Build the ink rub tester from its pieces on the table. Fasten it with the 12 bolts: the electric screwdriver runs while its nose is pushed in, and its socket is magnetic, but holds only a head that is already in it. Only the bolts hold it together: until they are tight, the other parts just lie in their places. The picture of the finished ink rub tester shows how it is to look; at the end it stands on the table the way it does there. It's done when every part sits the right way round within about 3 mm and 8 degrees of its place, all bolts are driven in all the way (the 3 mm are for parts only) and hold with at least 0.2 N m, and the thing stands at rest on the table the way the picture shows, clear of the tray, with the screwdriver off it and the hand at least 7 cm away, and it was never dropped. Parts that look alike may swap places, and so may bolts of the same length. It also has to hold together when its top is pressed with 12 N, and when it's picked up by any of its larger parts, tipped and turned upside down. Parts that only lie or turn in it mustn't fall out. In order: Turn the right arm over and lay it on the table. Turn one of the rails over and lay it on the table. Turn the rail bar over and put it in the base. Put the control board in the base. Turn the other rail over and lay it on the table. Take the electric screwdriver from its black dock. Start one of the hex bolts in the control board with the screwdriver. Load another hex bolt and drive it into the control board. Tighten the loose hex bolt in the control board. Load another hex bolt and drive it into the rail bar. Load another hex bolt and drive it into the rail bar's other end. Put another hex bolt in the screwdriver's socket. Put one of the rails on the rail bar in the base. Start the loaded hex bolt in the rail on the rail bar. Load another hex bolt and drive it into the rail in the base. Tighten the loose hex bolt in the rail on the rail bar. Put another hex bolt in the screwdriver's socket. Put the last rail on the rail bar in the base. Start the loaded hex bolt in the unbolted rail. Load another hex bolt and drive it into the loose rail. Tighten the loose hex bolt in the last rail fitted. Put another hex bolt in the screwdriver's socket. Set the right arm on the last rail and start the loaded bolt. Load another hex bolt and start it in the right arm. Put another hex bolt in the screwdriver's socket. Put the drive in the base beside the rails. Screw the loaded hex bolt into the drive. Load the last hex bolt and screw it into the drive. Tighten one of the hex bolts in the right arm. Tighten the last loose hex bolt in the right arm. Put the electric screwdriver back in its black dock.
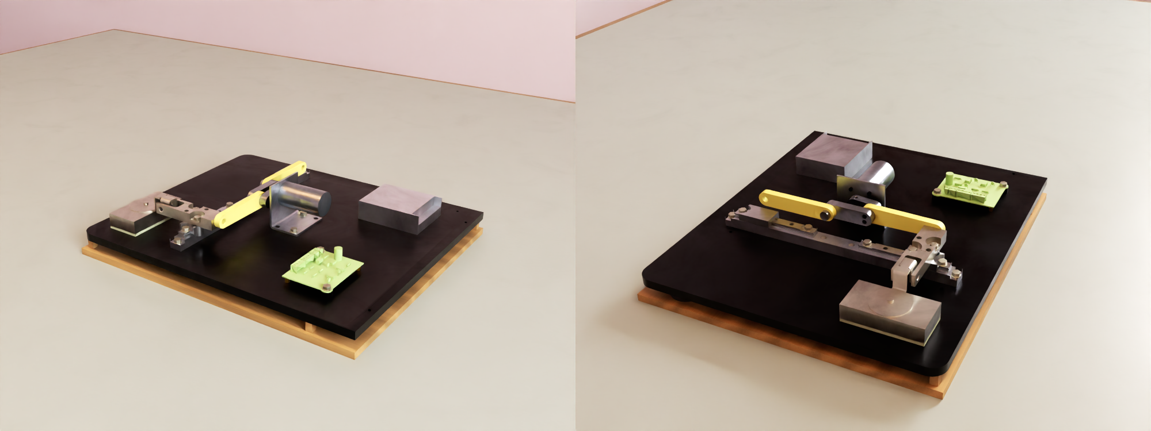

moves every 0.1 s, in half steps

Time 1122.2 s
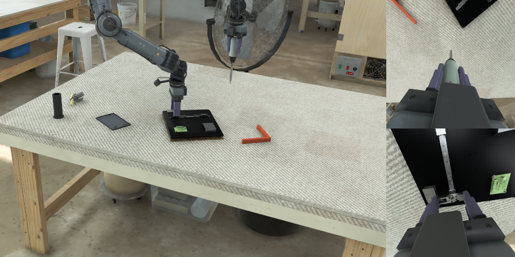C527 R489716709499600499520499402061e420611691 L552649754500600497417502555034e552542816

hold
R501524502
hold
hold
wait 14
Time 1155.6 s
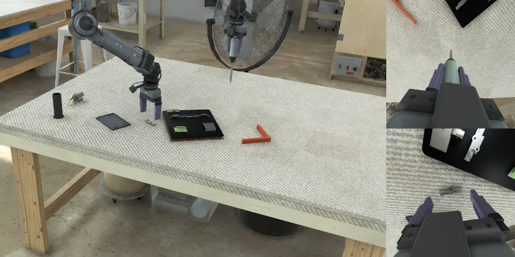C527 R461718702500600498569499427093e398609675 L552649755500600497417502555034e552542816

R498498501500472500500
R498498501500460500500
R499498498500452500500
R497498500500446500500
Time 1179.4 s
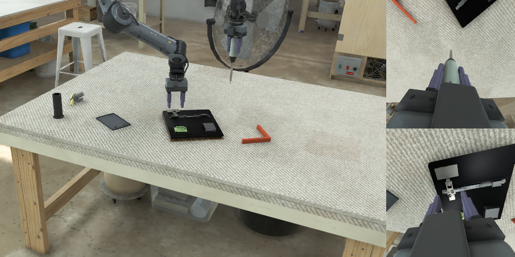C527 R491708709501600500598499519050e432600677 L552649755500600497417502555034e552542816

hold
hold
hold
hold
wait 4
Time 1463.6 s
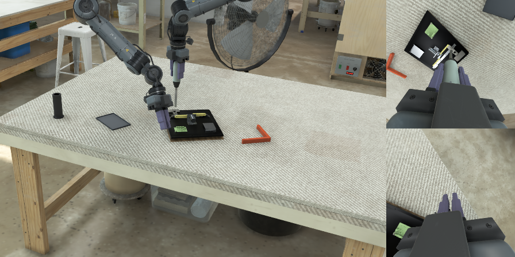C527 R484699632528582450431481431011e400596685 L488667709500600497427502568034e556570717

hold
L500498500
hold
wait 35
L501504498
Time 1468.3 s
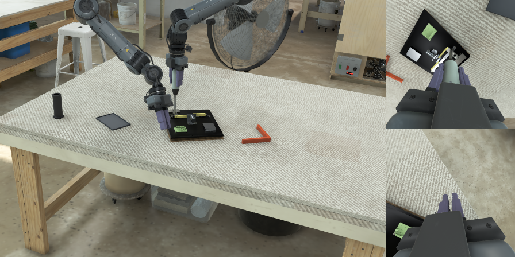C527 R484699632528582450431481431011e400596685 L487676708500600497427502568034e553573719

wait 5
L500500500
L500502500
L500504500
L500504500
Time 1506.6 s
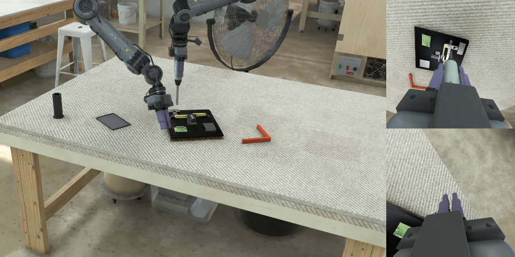C527 R484698632528582450431481431011e400596685 L491666713498600498470502595034e559571719

R500484500 L500484500e500484493
R500482500 L500472500e498466483
R500486500 L500466500e498458480
R499494502 L500472500
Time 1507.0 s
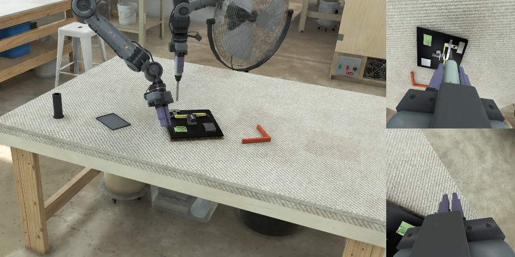C527 R484695632528582449431481431011e398594684 L491660713498600498470502595034e559565716

L500482500
hold
hold
hold
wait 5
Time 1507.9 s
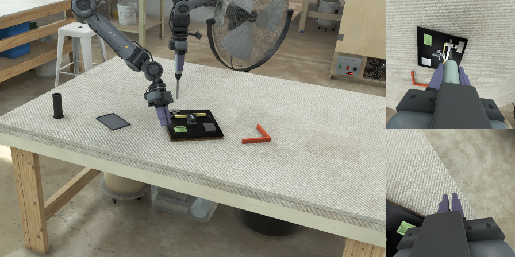C527 R484695633528582450431481431011e398594684 L491659713498600498470502595034e559564715

B499498498
B495492491
R498498499 B490484482
B485475473
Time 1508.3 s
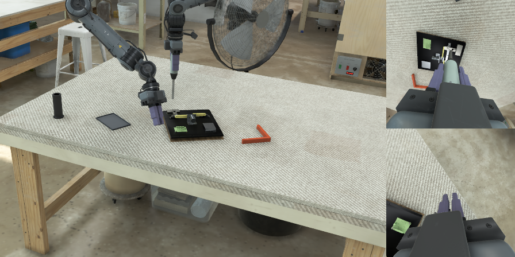C527 R474695633526582449428481433011e392594687 L483659713498600498473501596034e554564713

B479467464
B475461456
B471456450
B467451445
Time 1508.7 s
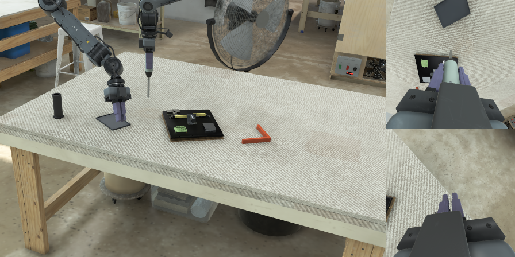C527 R433695637518582445419481444011e362594700 L454659715498600498487502599034e526564706

B465448441
B464445438
B463444437
B463445438
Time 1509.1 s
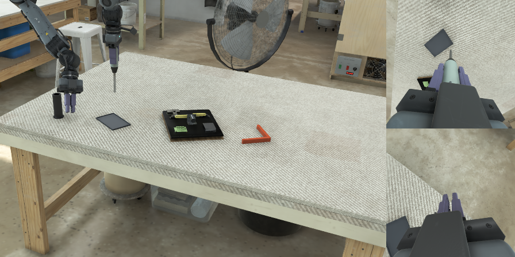C527 R378695652507582443410481460011e322594727 L414659724498600499506502600034e484564702

B464447439
B466449442
B468453447
B472458453
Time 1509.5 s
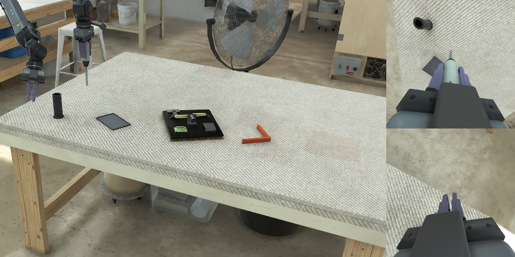C527 R333695675498582443405481476011e290594760 L381659740497600499523502597034e445564706

B477464459
B482471467
B486479476
B491486485
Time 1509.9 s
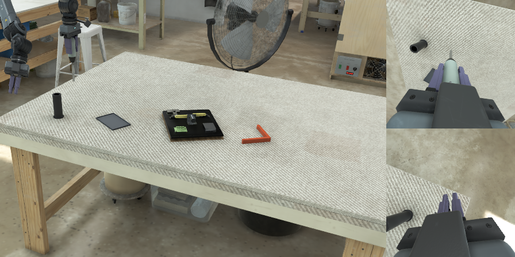C527 R311695690492582443403481485011e274594781 L364659751497600499532501595034e422564711

hold
hold
R503500496
hold
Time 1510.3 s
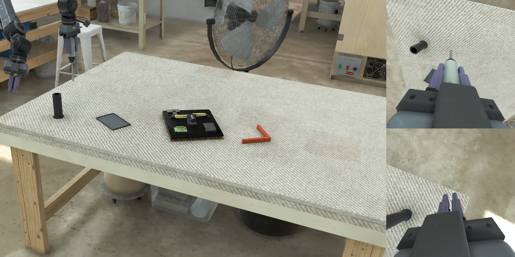C527 R311695690492582443403481486011e273594783 L364659751498600499532502595034e421564712

hold
hold
hold
hold
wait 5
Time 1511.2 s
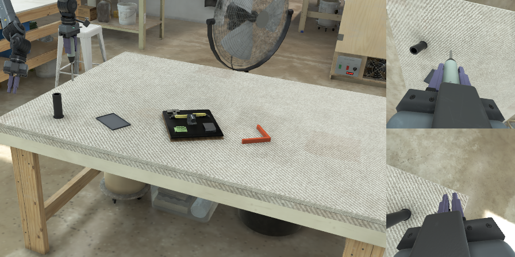C527 R310695691492582443403481486011e272594783 L364659751497600499533502595034e420564712

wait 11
L500496498
L499492490502498500500
L495488476504496500500
L490482455506492499500e512474484
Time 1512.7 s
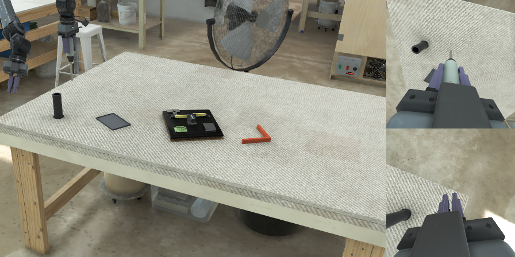C527 R310695691492582443403481486011e272594783 L363657747498600501530499595034e421563711

L486476437508486501500e510456481
L482474418506480501500
L479476408502474500500
L480480406498468498500e501478492
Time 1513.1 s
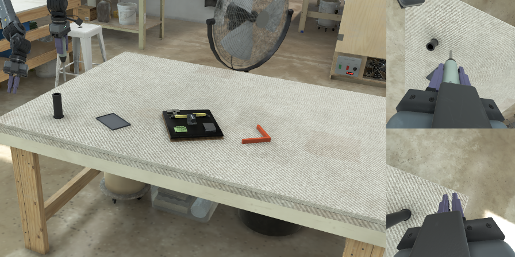C527 R311695690492582443403481486011e273594783 L359652729497600504514496599034e424556707

L481482410494466499500
L484486421492470499500
L488488437492474499500
L493492457494482499500
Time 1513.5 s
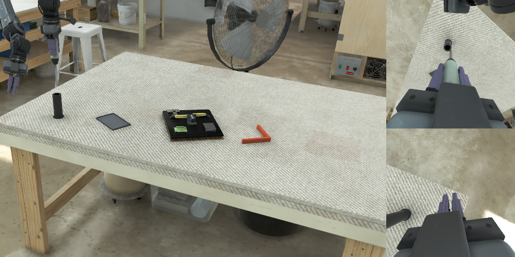C527 R310695691492582443403481486011e272594783 L355650713498600499492501600034e423553707

L497496474498490500500
hold
hold
hold
hold
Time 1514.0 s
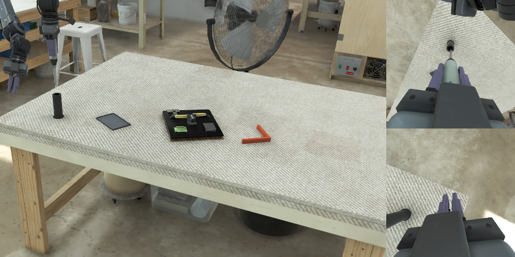C527 R310695691492582443403481486011e272594783 L355650711498600498489501599034e423553707

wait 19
L500502498
L502512498
L502522500
L502532500
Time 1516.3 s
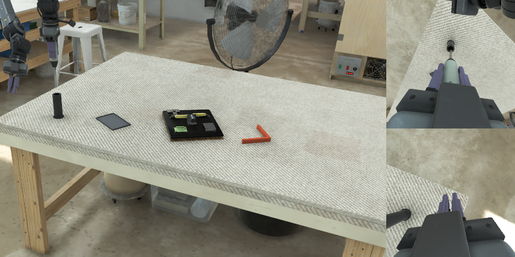C527 R310695691492582443403481486011e272594783 L355653711498600499489501599034e422554708

L500536498
L500536496
L500532496
L500532496
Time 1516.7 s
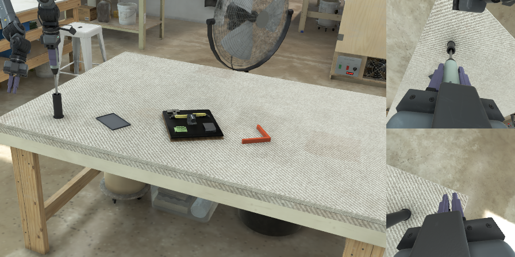C527 R310695691492582443403481486011e272594783 L355661710498600499489501599034e421559710

L500536498e487514512
L502548502
L502560504
L504566501
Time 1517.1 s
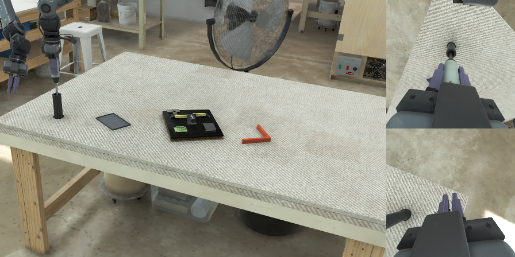C527 R311695690492582443403481486011e273594783 L356672710498600499489501599034e418565713

L502560498
L498546498
L498532500e492530519
L498522500
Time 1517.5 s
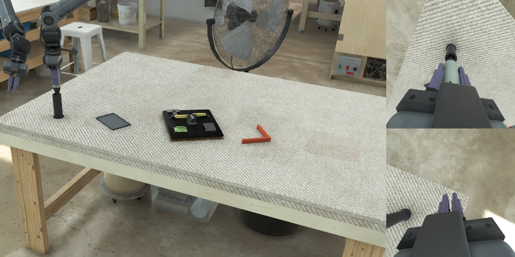C527 R310695691492582443403481486011e273594783 L356683710498600499489501599034e416572718

L500516500
L498510498
L500512500
L500514500
